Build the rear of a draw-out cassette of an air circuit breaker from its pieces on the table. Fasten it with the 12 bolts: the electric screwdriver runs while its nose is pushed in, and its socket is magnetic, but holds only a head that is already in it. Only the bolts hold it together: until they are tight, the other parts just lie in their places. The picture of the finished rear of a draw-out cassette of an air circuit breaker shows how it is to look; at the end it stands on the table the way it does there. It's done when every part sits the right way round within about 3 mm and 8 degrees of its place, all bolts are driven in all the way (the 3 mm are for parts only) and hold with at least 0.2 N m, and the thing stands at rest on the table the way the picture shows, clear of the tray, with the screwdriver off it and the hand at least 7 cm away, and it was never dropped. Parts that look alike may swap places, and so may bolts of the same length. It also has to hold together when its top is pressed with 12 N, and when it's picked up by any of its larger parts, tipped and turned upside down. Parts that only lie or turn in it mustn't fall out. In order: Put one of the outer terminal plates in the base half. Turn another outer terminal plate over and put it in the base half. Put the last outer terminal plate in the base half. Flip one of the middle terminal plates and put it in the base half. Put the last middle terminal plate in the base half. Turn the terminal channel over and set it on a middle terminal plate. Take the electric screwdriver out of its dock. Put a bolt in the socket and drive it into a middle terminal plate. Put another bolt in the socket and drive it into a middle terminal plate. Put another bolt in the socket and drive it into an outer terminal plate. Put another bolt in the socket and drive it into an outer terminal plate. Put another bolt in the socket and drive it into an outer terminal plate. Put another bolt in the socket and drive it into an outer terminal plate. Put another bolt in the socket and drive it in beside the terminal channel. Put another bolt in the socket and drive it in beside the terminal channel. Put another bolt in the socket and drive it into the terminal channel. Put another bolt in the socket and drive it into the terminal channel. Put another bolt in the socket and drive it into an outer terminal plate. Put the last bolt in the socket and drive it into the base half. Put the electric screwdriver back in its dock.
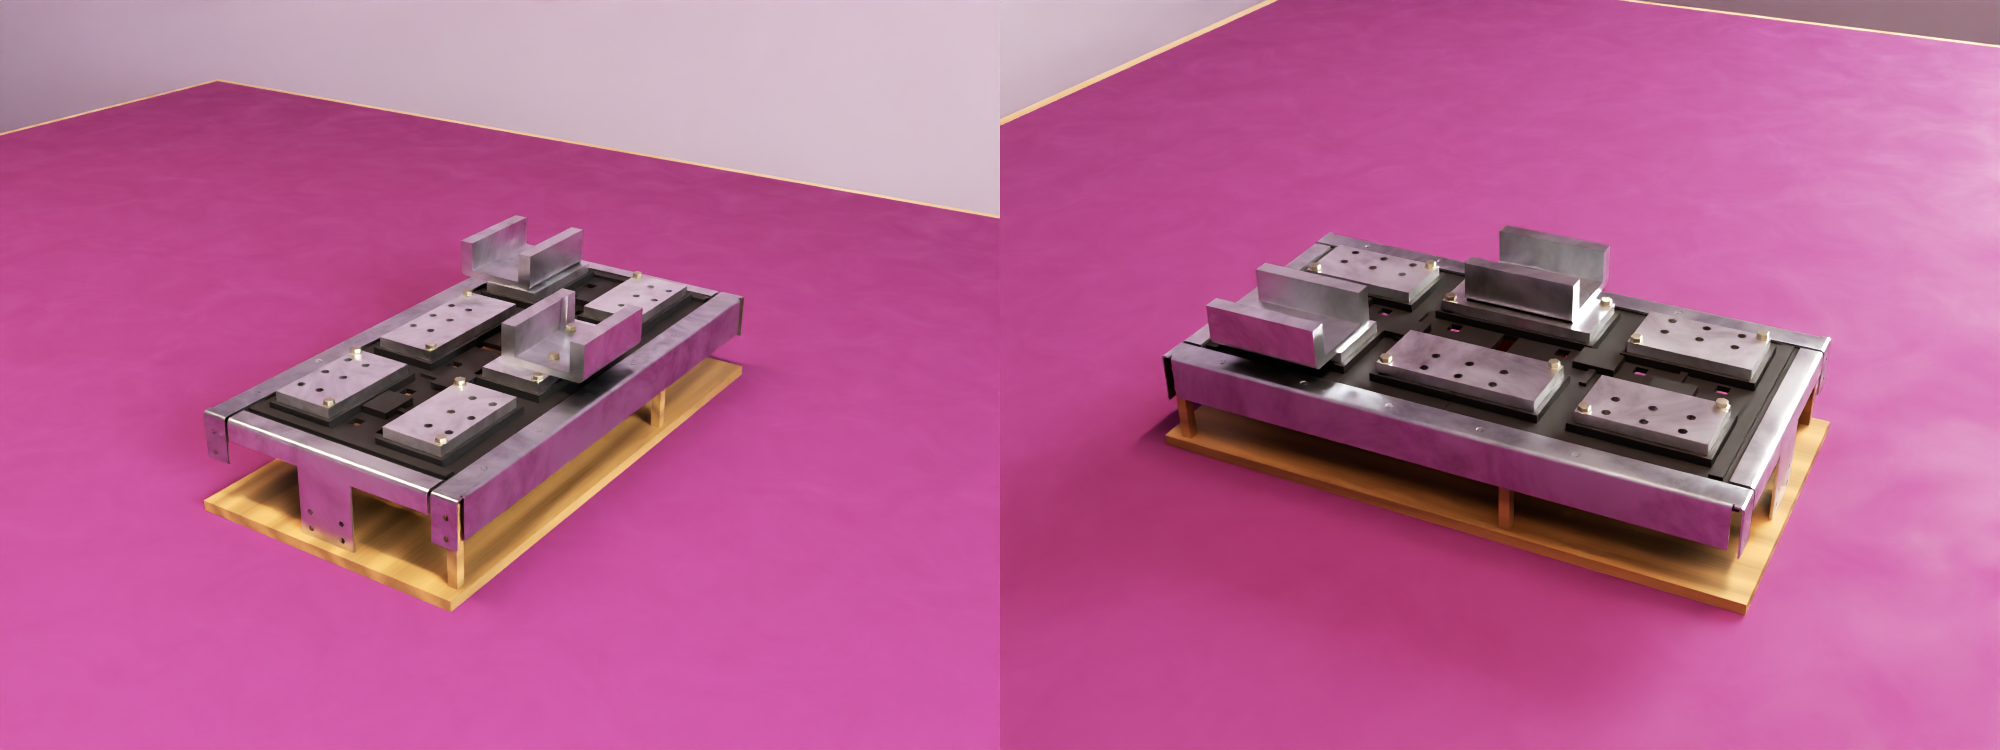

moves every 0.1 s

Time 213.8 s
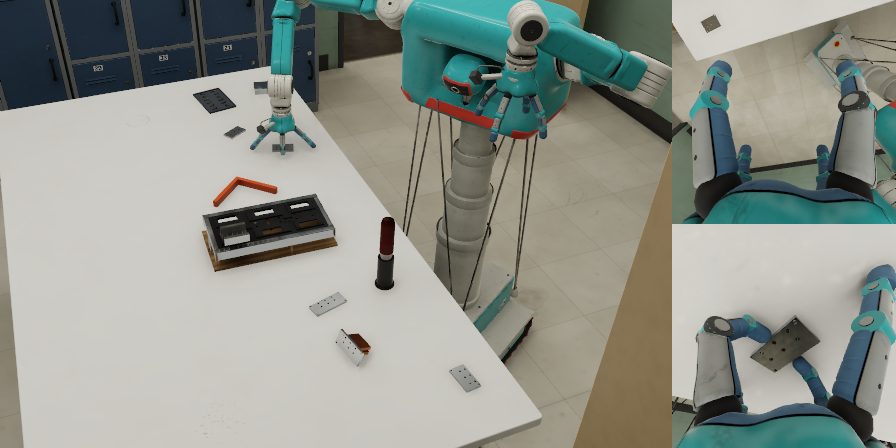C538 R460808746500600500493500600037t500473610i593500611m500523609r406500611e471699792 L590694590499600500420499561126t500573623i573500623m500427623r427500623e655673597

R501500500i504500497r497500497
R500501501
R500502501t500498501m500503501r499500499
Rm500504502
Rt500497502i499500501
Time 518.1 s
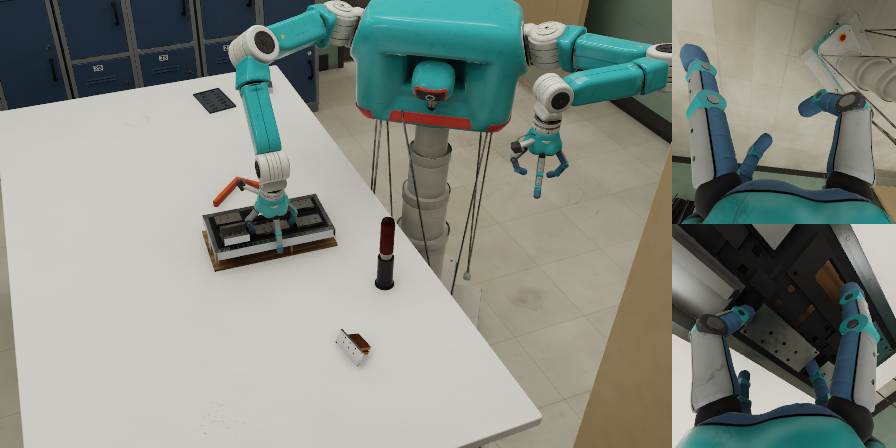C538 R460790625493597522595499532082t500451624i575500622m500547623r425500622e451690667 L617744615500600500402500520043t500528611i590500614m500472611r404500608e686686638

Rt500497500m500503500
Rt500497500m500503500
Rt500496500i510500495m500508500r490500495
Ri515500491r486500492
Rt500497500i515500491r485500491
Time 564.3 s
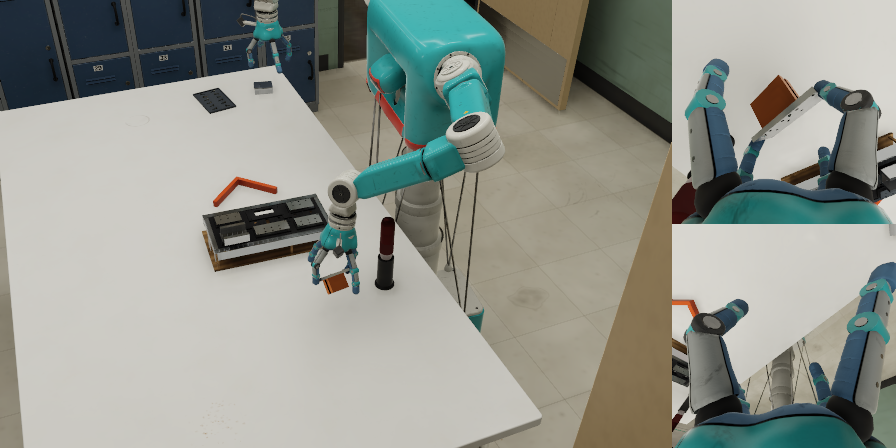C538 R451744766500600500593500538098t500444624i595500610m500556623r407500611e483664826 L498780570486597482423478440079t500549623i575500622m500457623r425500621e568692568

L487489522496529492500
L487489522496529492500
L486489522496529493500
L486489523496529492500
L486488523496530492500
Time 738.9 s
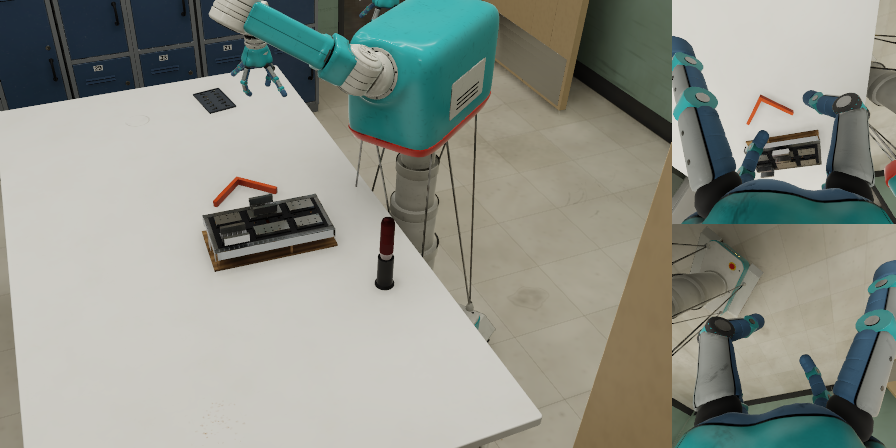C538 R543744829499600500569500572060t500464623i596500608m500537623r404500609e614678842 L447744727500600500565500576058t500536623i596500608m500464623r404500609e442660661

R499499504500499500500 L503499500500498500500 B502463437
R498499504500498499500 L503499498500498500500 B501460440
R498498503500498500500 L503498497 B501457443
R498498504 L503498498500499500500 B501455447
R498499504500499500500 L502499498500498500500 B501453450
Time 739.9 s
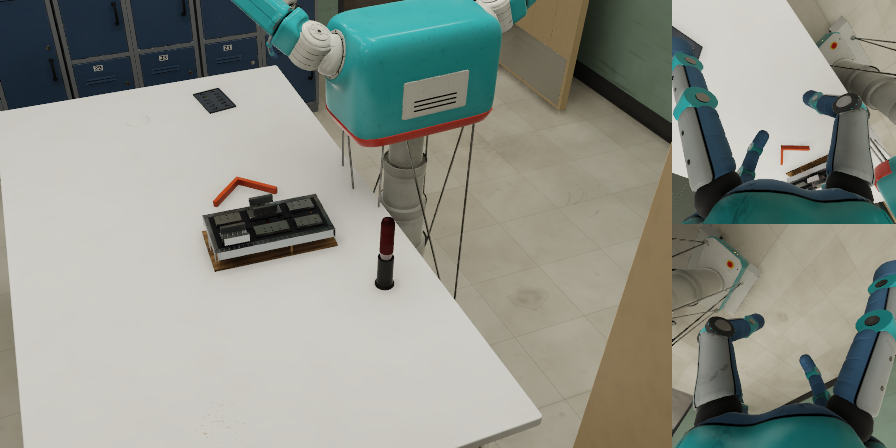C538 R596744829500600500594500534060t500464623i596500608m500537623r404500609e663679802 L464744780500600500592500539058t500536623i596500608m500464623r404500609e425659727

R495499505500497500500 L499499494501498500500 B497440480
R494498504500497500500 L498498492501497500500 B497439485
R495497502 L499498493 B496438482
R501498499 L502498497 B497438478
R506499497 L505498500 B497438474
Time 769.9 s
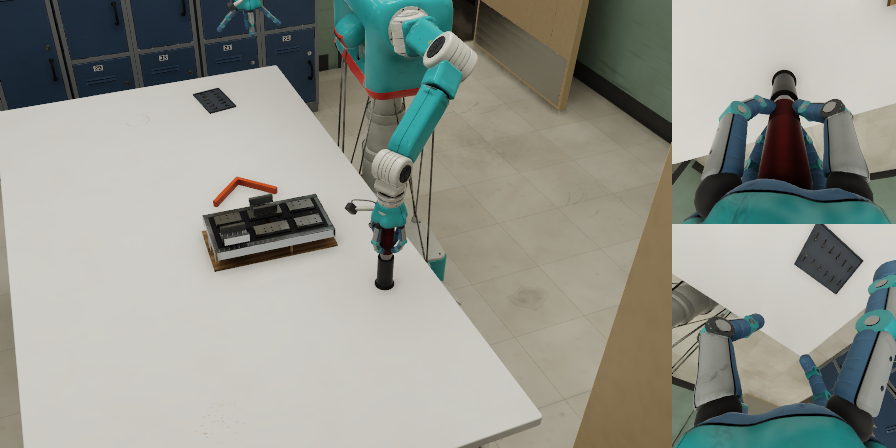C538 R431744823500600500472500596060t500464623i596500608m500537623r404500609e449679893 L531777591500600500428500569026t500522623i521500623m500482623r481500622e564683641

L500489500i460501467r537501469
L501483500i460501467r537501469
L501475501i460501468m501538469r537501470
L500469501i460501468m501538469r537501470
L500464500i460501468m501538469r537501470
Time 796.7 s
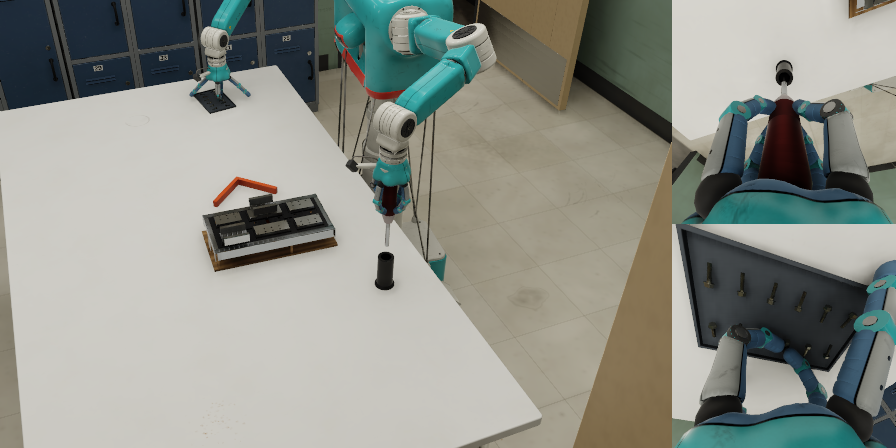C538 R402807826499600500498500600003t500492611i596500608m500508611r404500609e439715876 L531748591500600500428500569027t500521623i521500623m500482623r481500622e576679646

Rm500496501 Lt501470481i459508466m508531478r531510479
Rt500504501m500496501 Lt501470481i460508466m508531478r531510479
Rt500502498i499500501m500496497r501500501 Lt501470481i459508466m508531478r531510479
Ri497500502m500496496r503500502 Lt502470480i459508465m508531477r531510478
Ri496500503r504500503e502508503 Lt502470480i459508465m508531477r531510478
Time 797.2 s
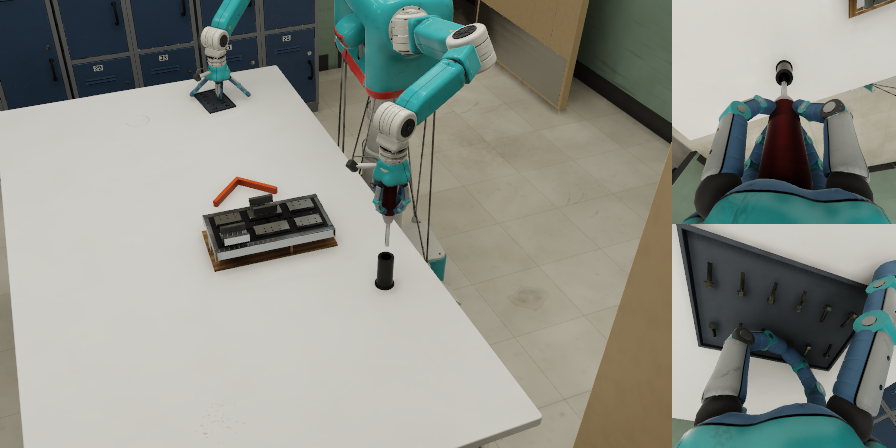C538 R402807826500600500498500600000t500495611i595500609m500506611r405500609e439715876 L531748591500600500428500569027t500521623i521500623m500482623r481500622e576679646

Ri496500503r503500503 Lt502470481i459508466m508531478r531510479
Rr502500502 Lt502470481i460508466m508531478r531510479
Rt500503498i498500502m500495496r502500502 Lt502470481i459508466m508531478r531510479
R501499501t500504498i498500502m500494496 Lt502470480i459508465m508531477r531510478
R501496501t500504497i497500503m500493495r502500501 Lt502470480i459508465m509531477r531510478
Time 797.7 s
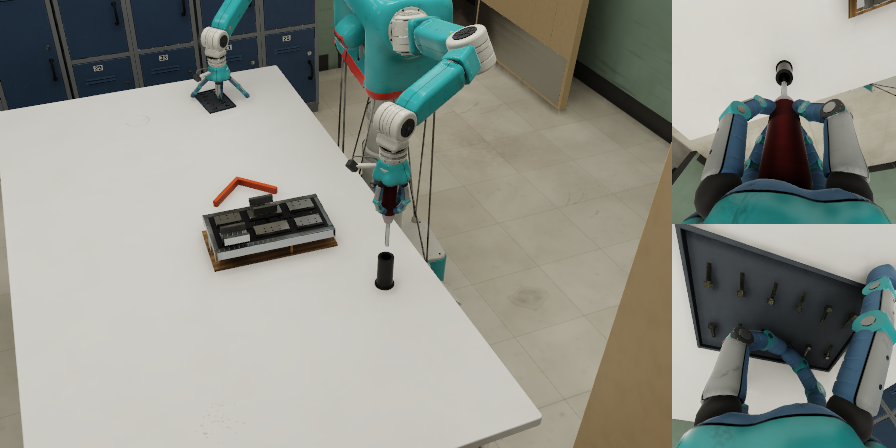C538 R402807826499600500498500600000t500494610i593500611m500506610r408500613e439717877 L531748591500600500428500569027t500521623i521500623m500482623r481500622e576680646

R501493501t500505497i496500503m500492495 Lt502470481i459508466m509531478r531510479
R501491500t500505496i497500502m500491494r502500501 Lt502470481i460508466m509531478r531510479
R501492500t500506496i499500501m500490493r502500502 Lt502470481i459508466m509531478r531510479
R500493500t500507495i498500502m500489492r502500502 Lt502470481i459508466m509531478r531510479
R500495500i497500502m500489491r503500502 Lt502470481i459508466m509531478r531510479
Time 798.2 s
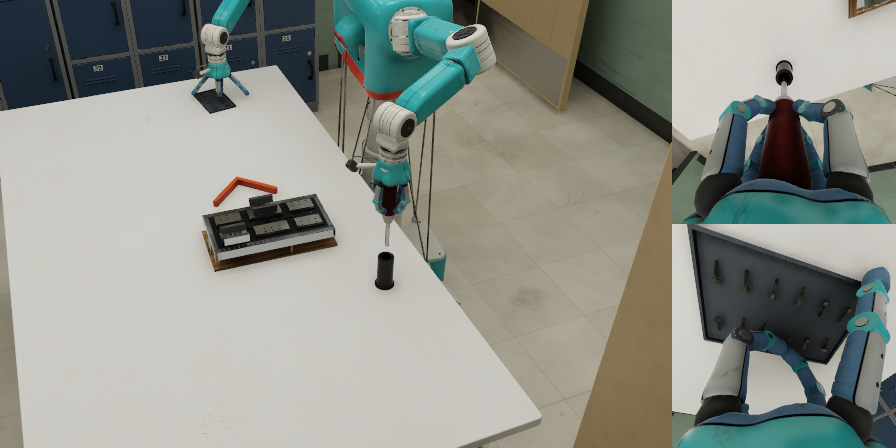C538 R402804827500600500498500600000t500495611i591500613m500506611r411500614e439715878 L531748591500600500428500569027t500521623i521500623m500482623r481500622e576680646

Rt500508494i499500500m500488490r501500500 Lt502470481i459508466m509531478r531510479
Rt500508493i501500499m500487489r501500500 Lt502470481i459508466m509531478r531510479
Ri498500501r502500501 Lt502470481i459508466m509531478r531510479
Rt500509492i496500502m500486487 Lt502470481i459508466m509531478r531510479
Ri496500503m500485487 Lt502470481i459508466m509531478r531511479
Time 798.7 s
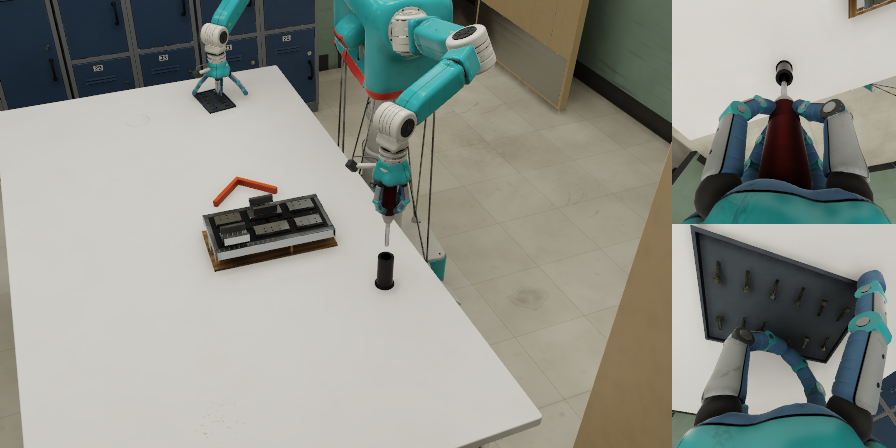C538 R402804826500600500498500600000t500495610i586500616m500505610r414500616e439715878 L530748591500600500428500569027t500521623i521500623m500482623r481500622e576680646

Rt500507495m500488491 Lt502470481i459508466m509531478r531511479
Rt500505497m500492495 Lt502470481i459508466m509531478r531511479
Rt500503498i502500499m500495497r498500499 Lt502470481i459508466m509531478r530511479
Ri503500497r496500498 Lt502470481i459508466m509531478r530511479
Ri504500497m500495496r496500497 Lt502470481i459508466m509531478r530511479
Rm500494495 Lt502470481i459508465m509531478r531511479
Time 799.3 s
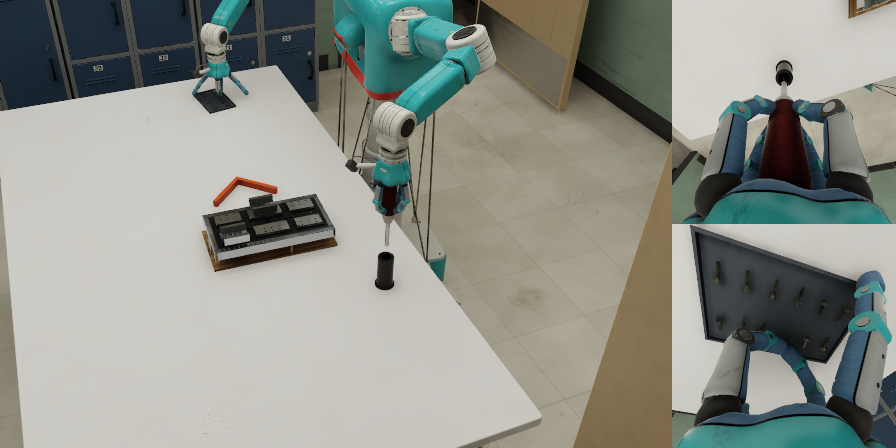C538 R402804826500600500498500600000t500495611i588500615m500505611r411500615e439715878 L530748591500600500428500569027t500521623i521500623m500481623r481500622e576680646

Rt500504497 Lt502470481i459508465m509531478r530511479
Rt500505496m500493494r499500500 Lt502470481i459508466m509531478r530511479
Ri499500500m500492494 Lt502470481i459508466m509531478r530511479
Ri499500501m500491493r501500501 Lt502470481i459508466m509531478r530511479
Rt500506495i499500501m500490492r500500499 Lt502470481i459508465m509531478r530511479
Ri499500501m500489491r499500499 Lt502470481i459508465m509531478r530511479
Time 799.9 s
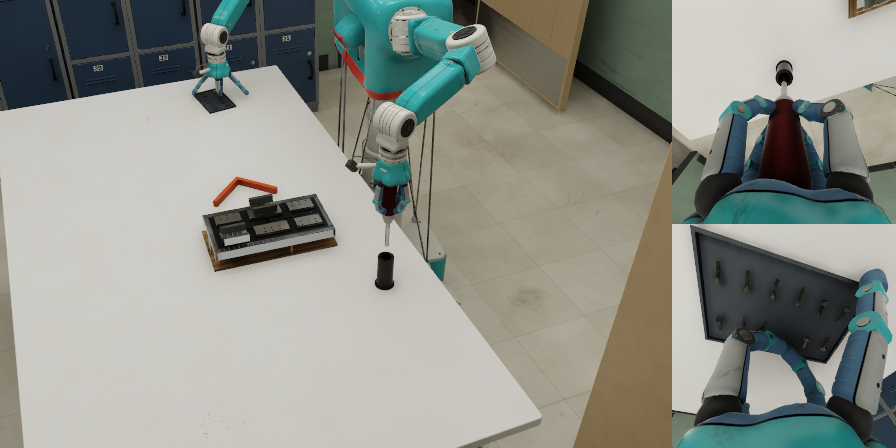C538 R402804826500600500498500600000t500495611i589500614m500505611r411500615e439715878 L530748591500600500428500569027t500521623i521500623m500481623r481500622e576680646

Rt500507494i498500501r501500501 Lt502470481i459508466m509531478r530511479
Rt500505496i499500500m500492494r502500502 Lt502470481i459508466m509531478r530511479
Rt500503498i501500499m500495496r502500501 Lt502470481i459508465m509531478r530511479
Rr498500498 Lt502470481i459508465m509531478r530511479
Ri503500498r497500498 Lt502470481i459508465m509531478r530511479
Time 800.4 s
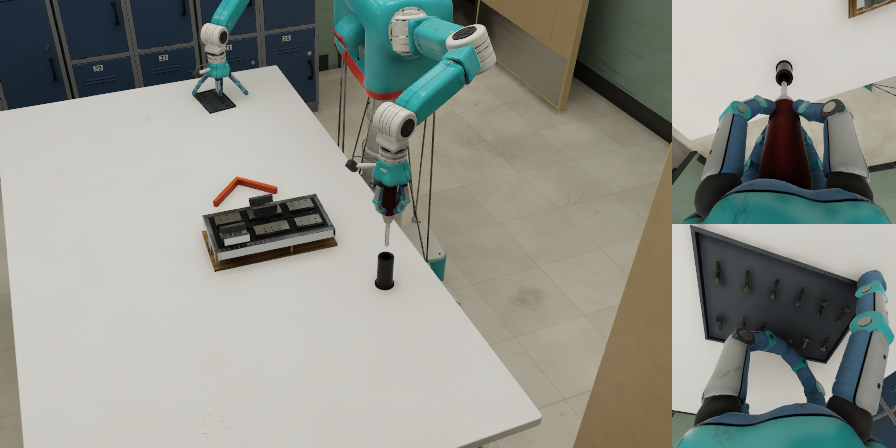C538 R402804826500600500498500600000t500495611i588500615m500505611r412500615e439715878 L530748591500600500428500569027t500521623i521500623m500481623r481500622e576680646

Rr498500498 Lt502470481i459508466m509531478r530511479
Lt502470481i459508466m509531478r530511479
Lt502470481i459508465m509531478r530511479
Lt502470481i459508465m509531478r530511479
Rr499500500 Lt502470480i459508465m509531477r530511479
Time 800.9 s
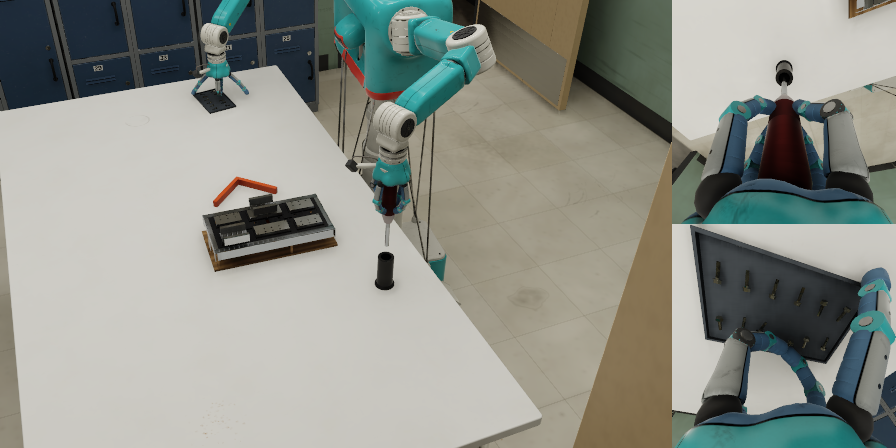C538 R402804826500600500498500600000t500496610i590500613m500505611r410500613e439715878 L530748591500600500428500569027t500521623i521500623m500481623r481500622e576680646

Lt502470481i459508466m509531478r530511479
Lt502470481i459508466m509531478r530511479
Lt502470481i459508465m509531478r530511479
Rr498500498 Lt502470481i459508465m509531478r530511479
Rr498500498 Lt502470480i459508465m509531477r530511479
Lt502470480i459508465m509531477r530511479
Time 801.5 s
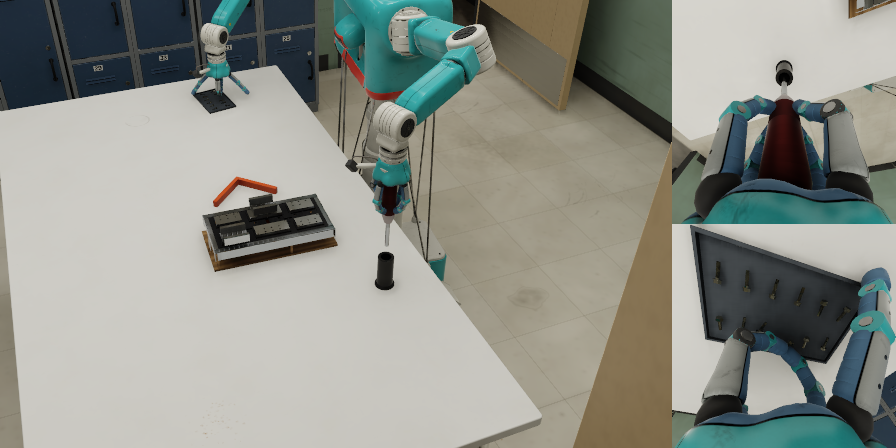C538 R402804826500600500498500600000t500496610i590500613m500505610r407500612e439715878 L530748591500600500428500569027t500521623i521500623m500481623r481500622e576680646

Rr501500501 Lt502470481i459508466m509531478r530511479
Lt502470481i459508466m509531478r530511479
Lt502470480i459508465m509531477r530511479
Rr500500499 Lt502470480i459508465m509531477r530511479
Rr498500499 Lt502470481i459508466m509531478r530511480
Rr499500499 Lt502470481i459508466m509531478r530511479
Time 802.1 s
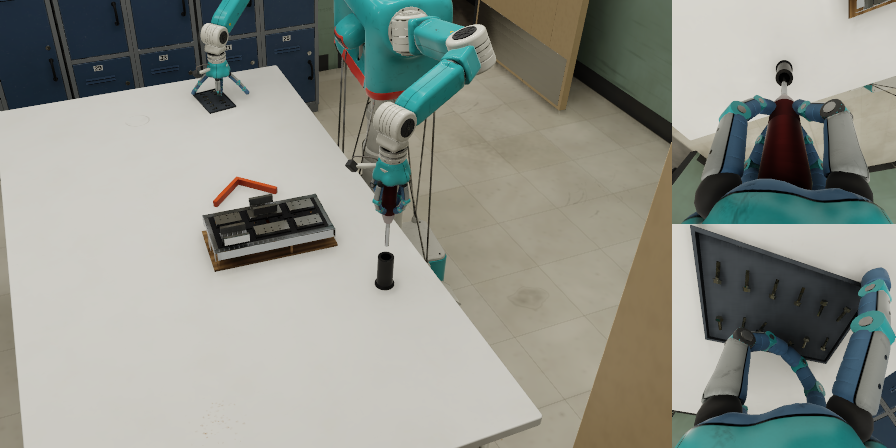C538 R402804826500600500498500600000t500496610i590500613m500505610r409500612e439715878 L530748591500600500428500569027t500521623i521500623m500481623r481500622e576680646

Rr501500500 Lt502470480i459508465m509531477r530511479
Lt502470480i459508465m509531477r530511479
Rr501500501 Lt502470481i459508466m509531478r530511480
Lt502470481i459508465m509531477r530511479
Lt502470481i459508466m509531478r530511480
Lt502470481i459508466m509531478r530511480
Lt502470480i459508465m509531477r530511479
Lt502470480i459508465m510531477r530511479
Lt502470481i459508466m510531478r530511480
Lt502470481i459508466m510531478r530511480
Lt502470481i459508466m510531478r530511480
Lt502470480i459508465m510531477r530511479
Rt500503498m500494496 Lt502470480i459508465m510531477r530511479
Rt500504497m500493495r501500501 Lt502470481i459508466m510531478r530511480
Ri499500501r502500501 Lt502470481i459508466m510531478r530511480
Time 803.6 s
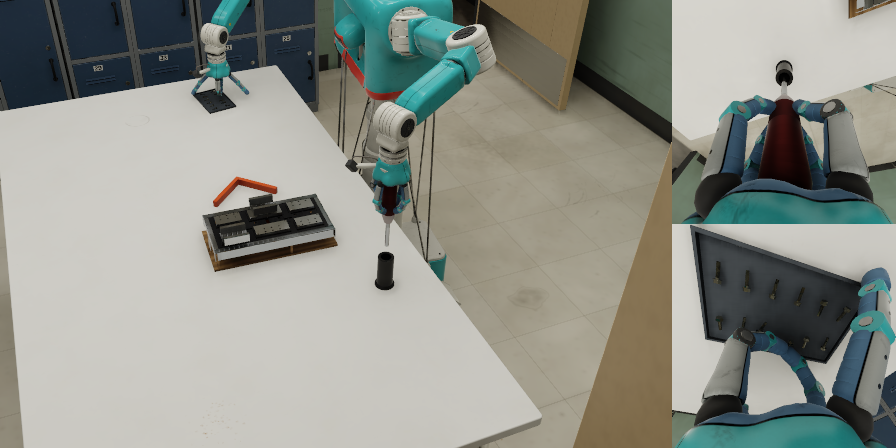C538 R402804826500600500498500600000t500496610i590500613m500505611r409500613e439715878 L530748591500600500428500569027t500521623i521500623m500481623r481500622e576680646

Rt500505496m500492494r501500501 Lt502470481i459508466m510531478r530511480
Rt500506496i498500501m500491493 Lt502470480i459508465m510531477r530511479
Rt500506495i498500501m500490492r502500501 Lt502470480i459508465m510531477r530511479
Rt500507495i498500501m500489492r500500499 Lt502470481i459508466m510531478r530511480
Rt500505496m500491493r499500499 Lt502470481i459508466m510531478r530511480
Rt500503498m500495497r501500500 Lt502470481i459508466m510531478r530511480
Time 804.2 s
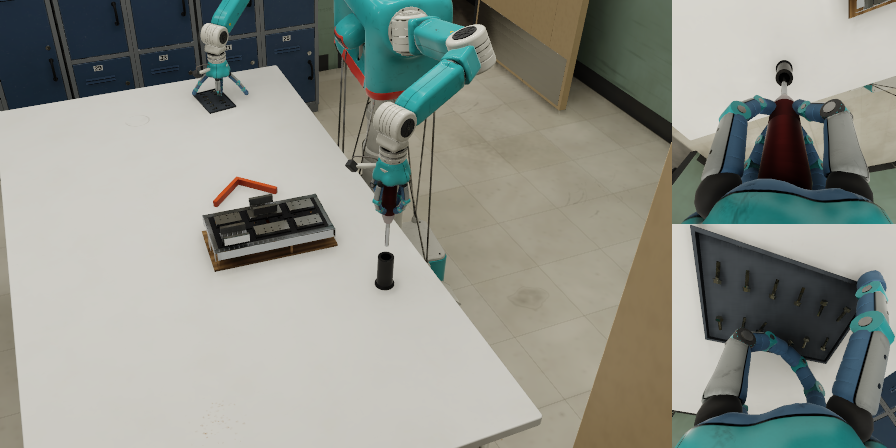C538 R402804826500600500498500600000t500496611i587500615m500504611r411500614e439715878 L530748591500600500428500569027t500521623i521500623m500481623r481500622e576680646

Ri502500499r500500501 Lt502470481i459508466m510531478r530511480
Rm500494496r500500501 Lt502470481i459508466m510531478r530511480
Rt500504497m500493495 Lt502470481i459508466m510531478r530511480
Rt500505496m500492494r499500499 Lt502470481i459508466m510531478r530511480
R500496500i499500501r498500498 Lt502470481i459508466m510531478r530511480
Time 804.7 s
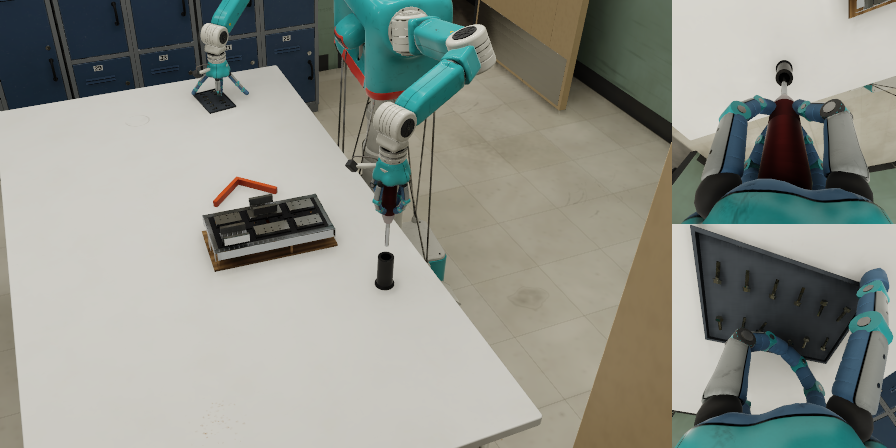C538 R402804826500600500498500600000t500496611i590500614m500504611r411500615e439715878 L530748591500600500428500569027t500521623i521500623m500481623r481500622e576680646

R500493500i498500502r498500498 Lt502470481i459508466m510531478r530511480
R500491500t500503497m500494496 Lt502470481i459508466m510531478r530511480
R501490500i499500500 Lt502470481i459508466m510531478r530511480
R501492500t500504497i502500498 Lt502470481i459508466m510531478r530511480
Ri501500499m500493495r498500498 Lt502470481i459508466m510531478r530511480
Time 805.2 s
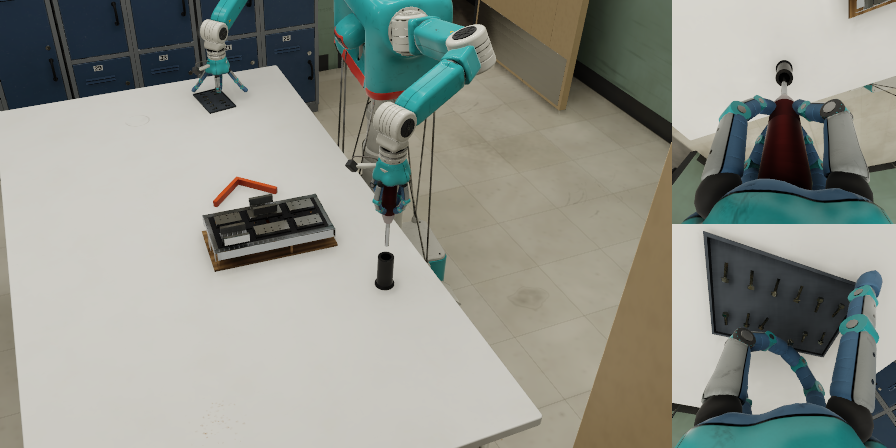C538 R402801826500600500498500600000t500496611i587500616m500504611r413500616e439713879 L531748591500600500428500569027t500521623i521500623m500481623r481500622e576680646

Ri501500500r499500500 Lt502470481i459508466m510531478r530511480
Ri499500500m500494495r501500500 Lt502470481i459508466m510531478r530511480
Rm500495496 Lt502470481i459508466m510531478r530511480
Ri499500501r501500500 Lt502470481i459508466m510531478r530511480
Rt500503498i496500502r504500502 Lt502470481i459508466m510531478r529511480
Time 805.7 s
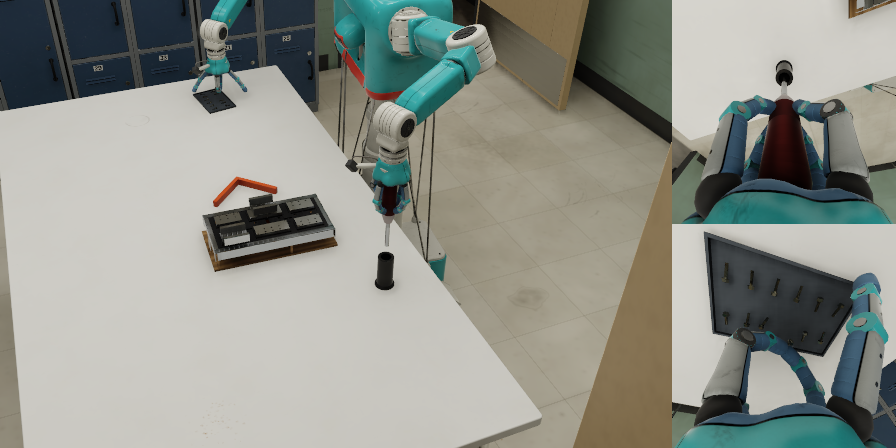C538 R402800826500600500498500600000t500496611i586500617m500504611r415500617e439713879 L530748591500600500428500569027t500521623i521500623m500481623r481500622e576680646

Ri497500502m500495497 Lt502470481i459508466m510531478r529511480
Ri499500500 Lt502470481i459508465m510531477r529511480
Ri499500500r501500501 Lt502470481i459508465m510531478r530511480
Lt502470481i459508465m510531478r530511480
R501497500i500500499r499500500 L500497501t502470481i459508465m510531478r530511480
R502495498499498500500i501500500r499500499 L498496503t502470481i459508465m510531477r530511480
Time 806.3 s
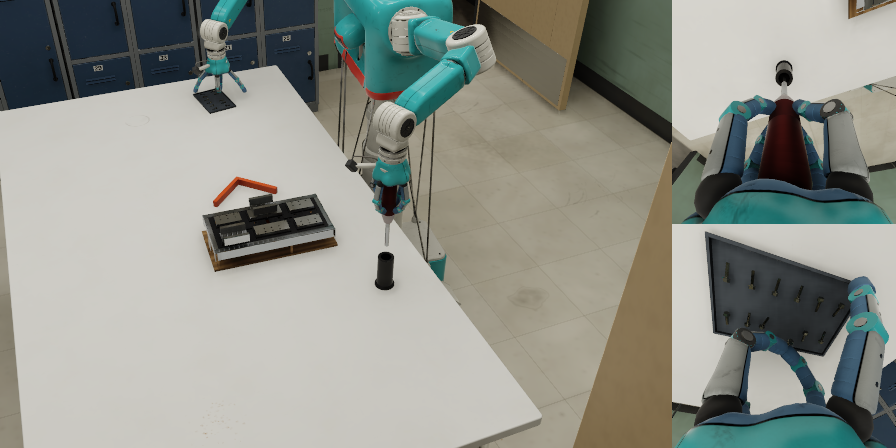C538 R402800826500600500498500600000t500496611i582500618m500504611r417500619e439713879 L530748591500600500428500569027t500521623i521500623m500481623r481500622e576680646

R504493494497496501500 L495494507502500500500t502470481i459508465m510531477r530511480
R506489488495494501500i501500500 L490494514504501500500t502470481i459508465m510531477r530511480
R509484483493491501500 L483496522506503500500t502470481i459508465m510531478r530511480
R511481479492489501500m500496497 L476497530509503500500t502470481i459508465m510531478r530511480
R514480477491488501500 L473498536511504500500t502470481i459508465m510531477r530511480
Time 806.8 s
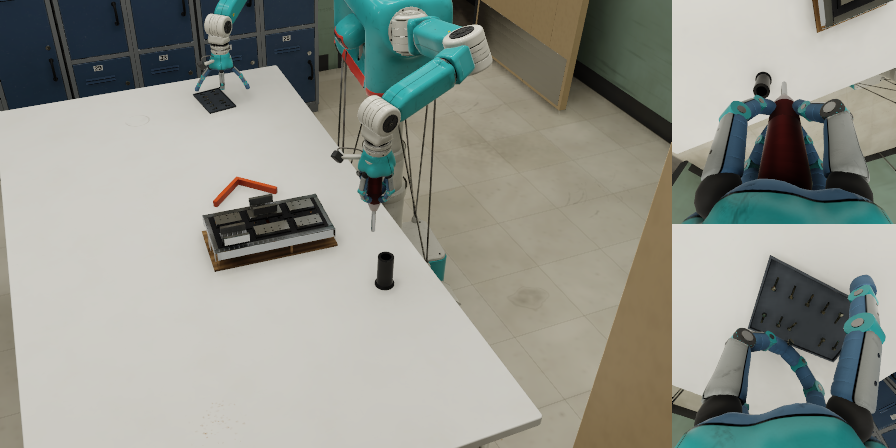C538 R407793817499599489482511598000t500496611i583500618m500504611r417500618e440711881 L521747603500599511430492571027t500521623i521500623m500481623r481500622e574679645

R515481475490487501500 L471500539512504501500t502470481i459508465m510531477r530511480
R515482474490487502500 L470501539512504501500t502470481i459508466m510531478r530511480
R514483474490487503500 L470500538512504501500t502470481i459508466m510531478r530511480
R514483473490487504500 L470499538512504501500t502470481i459508466m510531478r530511480
R515485473490487504500 L470498537512503502500t502470481i459508466m510531478r530511480
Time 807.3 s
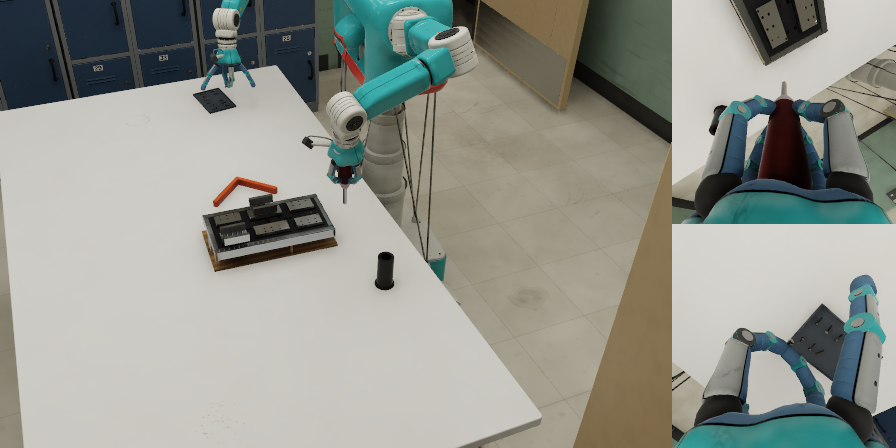C538 R414784802498595470458526587000t500496611i583500618m500504611r417500618e440709882 L505748625501594533436475573027t500521623i521500623m500481623r481500622e566679643

R515487473490487504500 L471499536512503502500t502470481i459508466m510531478r530511480
R515489473490487505500 L471501535512504502500t502470481i459508466m510531478r530511480
R515490473490487505500 L470502535512504502500t502470481i459508466m510531478r529511480
R514491473490488506500e498502494 L469500536511503502500t502470481i459508466m510531478r529511480e474501497
R513491474490488506500 L469499537511503502500t502470481i459508466m510531478r529511480
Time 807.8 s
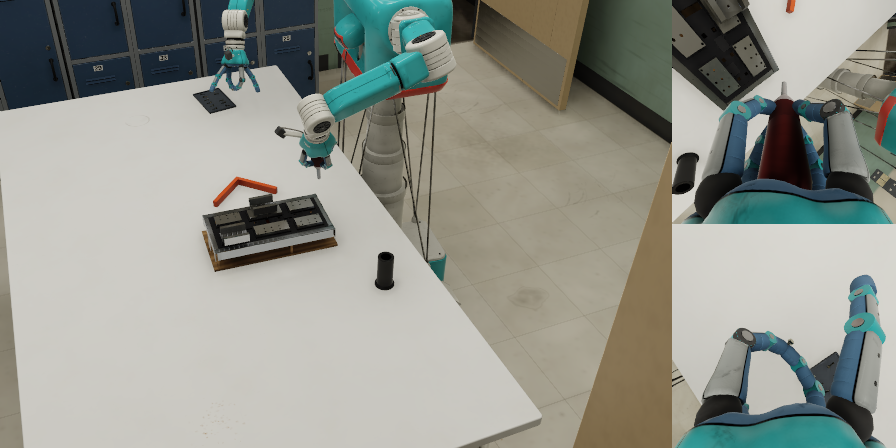C538 R421779786498588453436535568000t500496611i583500618m500504611r417500618e439711879 L488750645501585553442457569026t500521623i521500623m500481623r481500622e553681641

R514491475490488507500 L470500538512503503500t502470481i459508466m510531478r529511480
R515492475490489507500 L471502538512503503500t502470481i459508466m510531478r529511480
R515492474490489508500 L471501538512503503500t502470481i459508466m510531478r529511480
R515493473490489508500 L471500538512503503500t502470481i459508466m510531478r529511480
R516493473490489508500 L471499538511503503500t502470481i459508466m510531478r529511480e471507503
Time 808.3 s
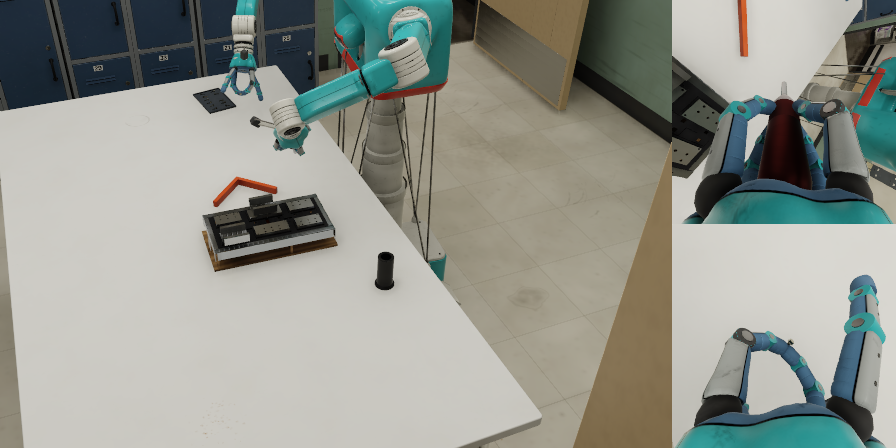C538 R429776771498578437418535546000t500496611i583500618m500504611r417500618e438715875 L471751667501571571448440561026t500521623i521500623m500481623r481500622e538685640

R516494474490490509500 L471499538511503503500t502470481i459508466m510531478r529511480
R515496474490490509500 L470500538512502503500t502470481i459508466m510531478r529511480
R515497474490490510500 L470502538512502504500t502470481i459508466m510531478r529511480
R514497473490491510500 L470501538512502504500t502470480i459508466m510531477r529511480
R514497473490492510500 L472500538511502503500t502470480i459508466m510531477r529511480e470515509
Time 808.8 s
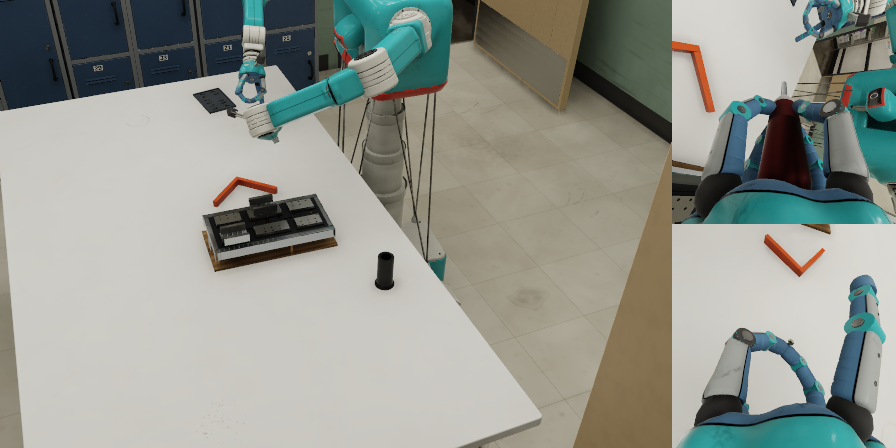C538 R437774756498564423406526523000t500496611i583500618m500504611r417500618e438723869 L455753688501553585455425548026t500521623i521500623m500481622r481500622e522692643

R514497474490492511500 L477502536509501503500t502470481i459508466m510531478r529511480
R515497474490492511500 L482504533508501503500t502470481i460508466m510531478r529511480
R516499474490492511500 L489505526505501502500t502470480i460508466m510531477r529511480
R515499474490493511500 L493503518503500501500t502470480i459508466m510531477r529511480
R513498477492494510500 L498502512t502470480i459508466m510531477r529511480
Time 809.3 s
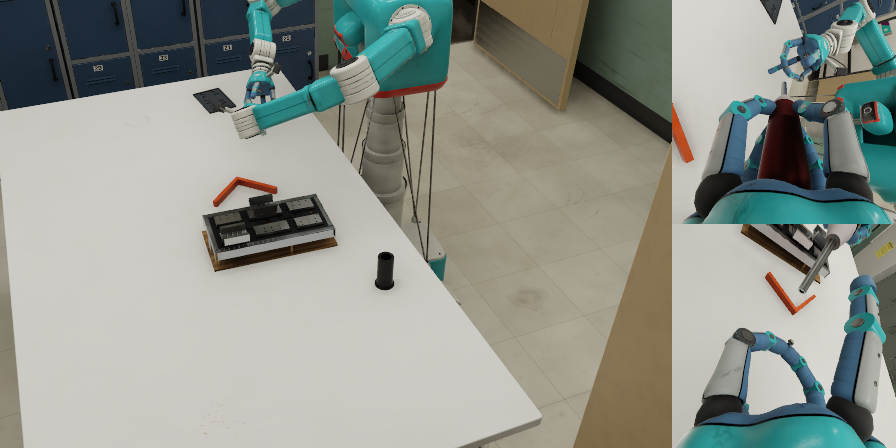C538 R444774741499549413401508506000t500496611i583500618m500504611r417500618e441734860 L447755702501544590458419540026t500521623i521500623m500481622r481500622e512699648

R511498482493496509500 L501501507t502470480i460508466m510531477r529511480
R508499488495497506500 L501500503t502470481i460508467m510531478r529511480
R505499493497498503500 Lt502470481i460508466m510531478r529511480
R503498497 Lt502470481i459508466m510531478r529511480
R502498500500500501500 L501497500t502470481i459508466m510531478r529511480
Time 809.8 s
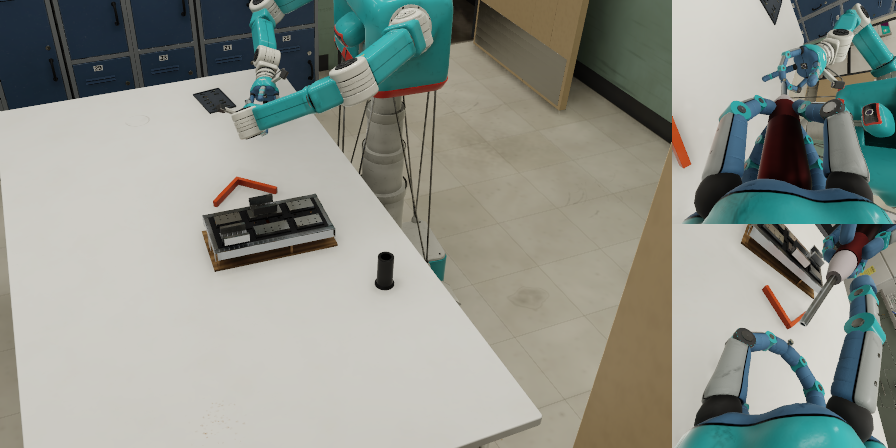C538 R447774736499543410400500502000t500496611i583500618m500504611r417500618e444740856 L447756704501544590458419540026t500521623i521500623m500481622r481500622e511700648

R501498501 Lt502470480i460508466m510531477r529511480
Lt502470480i460508466m510531477r529511480
Lt502470481i460508466m510531478r529511480
Lt502470481i460508466m510531478r529511480
Lt502470481i460508466m510531478r529511480
Lt502470480i460508466m510531477r529511480
Lt502470480i460508466m510531477r529511480
Lt502470481i460508466m510531478r529511480
Lt502470481i460508466m510531478r529511480
Lt502470481i460508466m510531478r529511480
Lt502470480i460508466m510531477r529511480
Lt502470480i460508466m510531478r529511480
Lt502470481i460508466m510531478r529511480
Lt502470481i460508466m510531478r529511480
Lt502470481i460508466m510531478r529511480
Lt502470480i460508466m510531478r529511480
Lt502470480i460508466m510531478r529511480
Lt502470480i460508466m510531478r529511480
Lt502470481i460508466m510531478r529511480
Lt502470481i460508466m510531478r529511480
Lt502470481i460508466m510531478r529511480
Lt502470480i460508466m510531478r529511480
Lt502470480i460508466m510531478r529511480
Lt502470480i460508466m510531478r529511480
Lt502470481i460508466m510531478r529511480
Lt502470481i460508466m510531478r529511480
Lt502470480i460508466m510531478r529511480
Lt502470480i460508466m510531478r529511480
Lt502470480i460508466m510531478r529511480
Lt502470481i460508466m510531478r529511480
Lt502470481i460508466m510531478r529511480
Lt502470480i460508466m510531478r529511480
Lt502470480i460508466m510531478r529511480
Lt502470480i460508466m510531478r529511480
Lt502470481i460508466m510531478r529511480
Lt502470481i460508466m510531478r529511480
Lt502470480i460508466m510531478r529511480
Lt502470480i460508466m510531478r529511480
Lt502470480i460508466m510531478r529511480
Lt502470480i460508466m510531478r529511480
Lt502470481i460508466m510531478r529511480
Lt502470481i460508466m510531478r529511480
Lt502470480i460508466m510531478r529511480
Lt502470480i460508466m510531478r529511480
Lt502470480i460508466m510531478r529511480
Lt502470480i460508466m510531478r529511480
Lt502470481i460508466m510531478r529511480
Lt502470481i460508466m510531478r529511480
Lt502470480i460508466m510531478r529511480
Lt502470480i460508466m510531478r529511480
Lt502470480i460508466m510530478r529511480
Lt502470480i460508466m510530478r529511480
Lt502470480i460508466m510531478r529511480
Lt502470480i460508466m510531478r529511480
Lt502470480i460508466m510531478r529511480
Lt502470480i460508466m510531478r529511480
L502497501499500501500t502470480i460508466m510531478r529511480
L502495502498499500500t502470480i460508466m510531478r529511480
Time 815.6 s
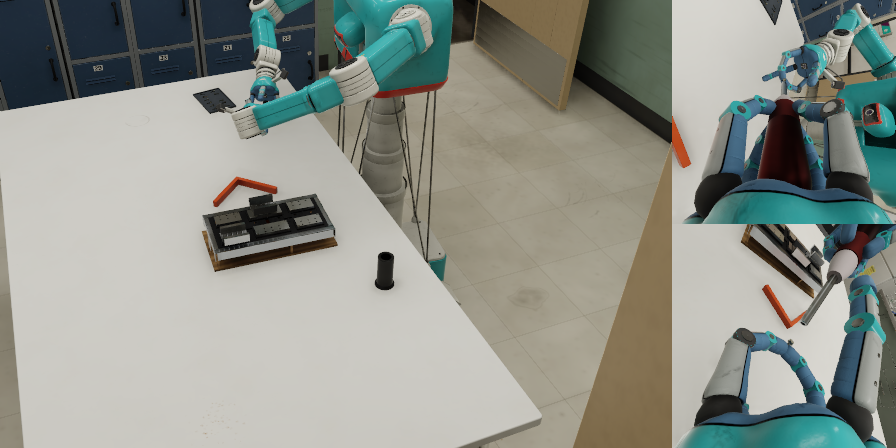C538 R447774736499544410400500502000t500496611i583500618m500504611r417500618e444740856 L447756704501544590458419541026t500521623i521500623m500481622r481500622e511700648

L503493505496497499500t502470480i460508466m510531478r529511480
L506491508493495499500t502470480i460508466m510530478r529511480
L507488510490493499500t502470480i460508466m510530478r529511480
L508486511488491498500t502470480i460508466m510530478r529511480
L508486512487491498500t502470480i460508466m510530478r529511480
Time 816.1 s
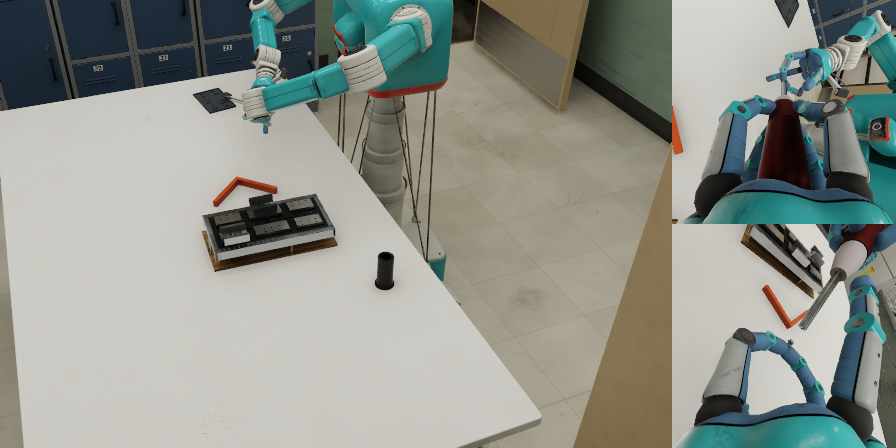C538 R447774736499544410400500502000t500496611i583500618m500504611r417500618e444740856 L449752708493557582451426547026t500521623i521500623m500481622r481500622e516690646

L508486512489492499500t502470480i460508466m510530478r529511480
L507488510491493499500t502470480i460508466m510530478r529511480
L505492506494495499500t502470480i460508466m510530478r529511480
L503494504496497499500t502470480i460508466m510530478r529511480
Lt502470480i460508466m510530478r529511480
